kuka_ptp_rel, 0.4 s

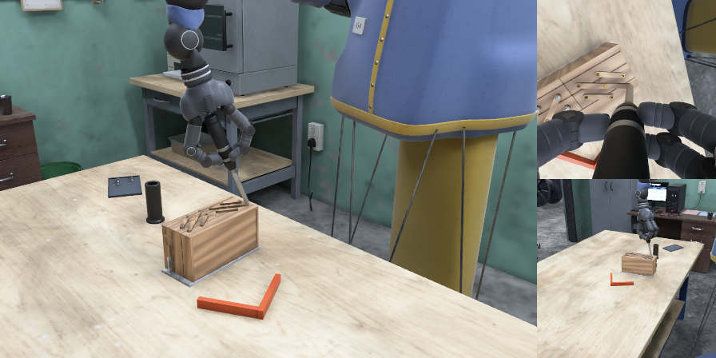R joints 105 14 -107 108 -66 26 13, 582 110 226, -30 10 -95, -95 11 31, 16, tips 0 -24 159, 15 18 158, -15 11 160. Torso joints 712. Base. Camera 940 1100 593, -39 -85 -37, -91 41 0

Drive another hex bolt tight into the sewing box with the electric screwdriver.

PTP_REL {A1 0.51, A2 -0.50, A3 0.67, A4 -1.00, A5 -0.71, A6 1.75, A7 -0.24}
GRIP(0.9)
